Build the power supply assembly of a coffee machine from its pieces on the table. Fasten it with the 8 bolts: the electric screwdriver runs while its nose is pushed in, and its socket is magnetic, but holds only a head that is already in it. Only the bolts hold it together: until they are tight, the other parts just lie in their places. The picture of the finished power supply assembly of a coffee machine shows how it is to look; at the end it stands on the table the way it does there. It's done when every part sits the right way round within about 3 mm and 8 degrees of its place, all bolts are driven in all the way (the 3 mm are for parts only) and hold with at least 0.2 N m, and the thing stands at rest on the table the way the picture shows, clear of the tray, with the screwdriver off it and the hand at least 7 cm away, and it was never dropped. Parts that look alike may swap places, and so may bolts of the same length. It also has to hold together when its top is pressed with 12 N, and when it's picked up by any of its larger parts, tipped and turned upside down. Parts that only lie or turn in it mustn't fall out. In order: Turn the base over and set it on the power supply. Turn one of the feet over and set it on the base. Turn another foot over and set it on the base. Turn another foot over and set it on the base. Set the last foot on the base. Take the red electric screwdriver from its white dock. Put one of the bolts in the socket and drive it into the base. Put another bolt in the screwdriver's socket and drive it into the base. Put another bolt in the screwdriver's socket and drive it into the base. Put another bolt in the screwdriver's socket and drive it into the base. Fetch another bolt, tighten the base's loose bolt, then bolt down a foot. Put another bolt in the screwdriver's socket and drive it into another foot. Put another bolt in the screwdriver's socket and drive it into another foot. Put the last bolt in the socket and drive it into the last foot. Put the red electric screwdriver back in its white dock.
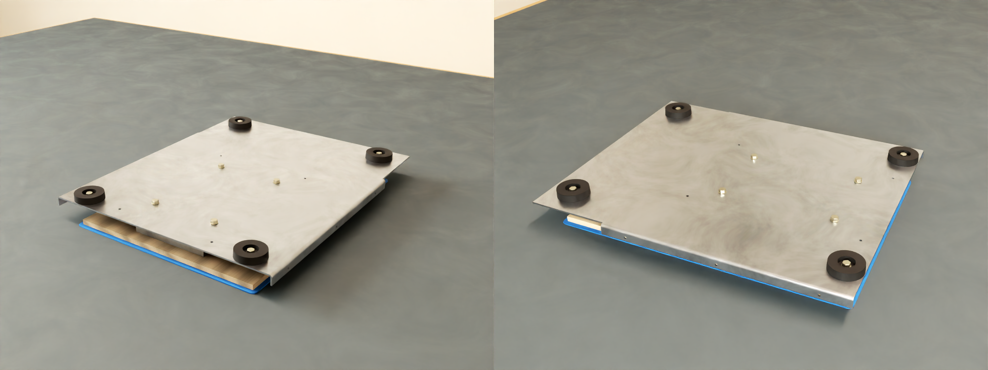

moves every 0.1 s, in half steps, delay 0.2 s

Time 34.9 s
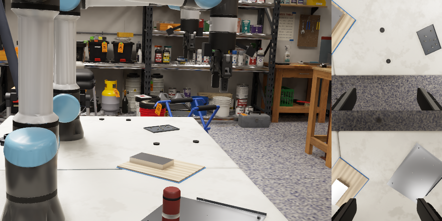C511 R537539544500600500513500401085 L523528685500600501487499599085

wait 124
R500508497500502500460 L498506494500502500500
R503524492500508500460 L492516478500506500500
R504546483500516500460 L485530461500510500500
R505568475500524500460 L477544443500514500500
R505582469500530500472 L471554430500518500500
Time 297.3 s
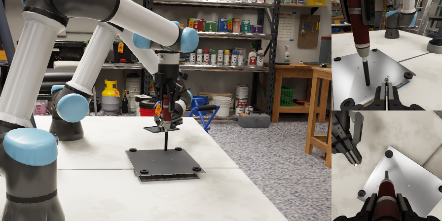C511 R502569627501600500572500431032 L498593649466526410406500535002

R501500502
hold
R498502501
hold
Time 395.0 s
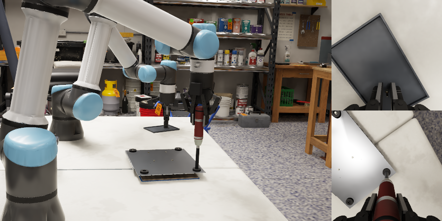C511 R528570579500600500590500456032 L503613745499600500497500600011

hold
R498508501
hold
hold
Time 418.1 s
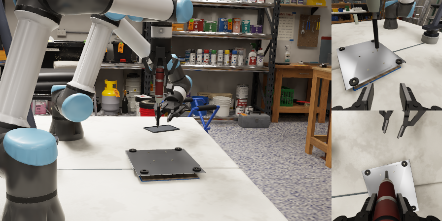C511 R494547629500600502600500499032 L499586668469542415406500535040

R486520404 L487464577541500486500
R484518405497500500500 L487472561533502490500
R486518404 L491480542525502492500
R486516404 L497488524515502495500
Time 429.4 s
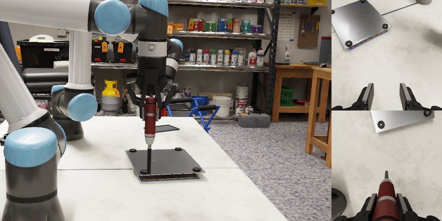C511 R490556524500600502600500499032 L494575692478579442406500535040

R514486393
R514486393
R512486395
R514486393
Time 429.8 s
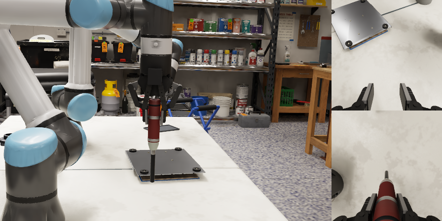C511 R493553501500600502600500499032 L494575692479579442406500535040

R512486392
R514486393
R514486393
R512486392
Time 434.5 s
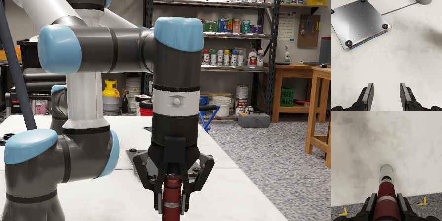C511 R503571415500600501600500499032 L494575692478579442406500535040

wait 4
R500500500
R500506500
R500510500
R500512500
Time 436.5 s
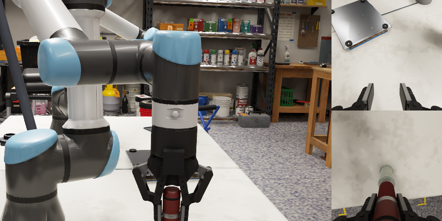C511 R503575416500600500600500499032 L494575692478579442406500535040

R500500500
hold
hold
R500488500
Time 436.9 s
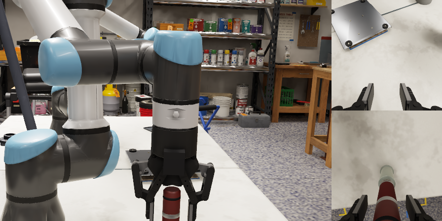C511 R503576416500600501600500499058 L494575692478579442406500535040

R500470500
R502448499
R501434502
R501428502
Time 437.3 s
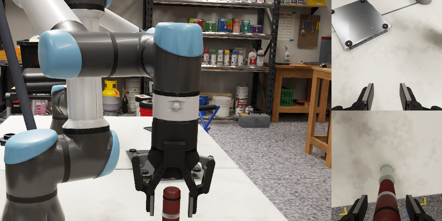C511 R503571416500600501600500499058 L494575692478579442406500535040

R502428499
R499442498
R499458498
R500478500
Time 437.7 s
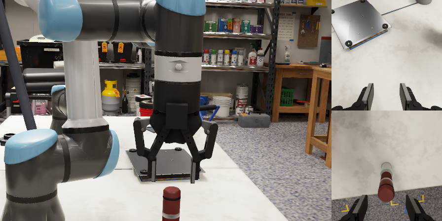C511 R503556416500600500600500499058 L494575692478579442406500535040

R500494500
hold
hold
hold
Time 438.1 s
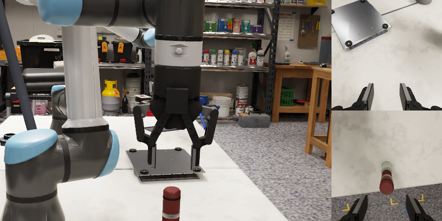C511 R503552416500600500600500499058 L494575692478579442406500535040

hold
hold
hold
hold
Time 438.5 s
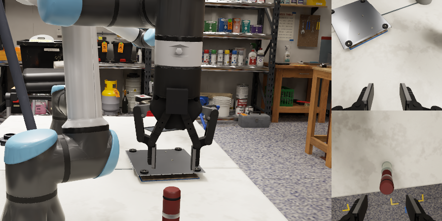C511 R503552416500600501600500499058 L494575692478579442406500535040

hold
hold
hold
hold
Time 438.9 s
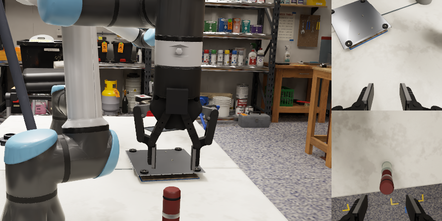C511 R503552416500600501600500499058 L494575692478579442406500535040

done
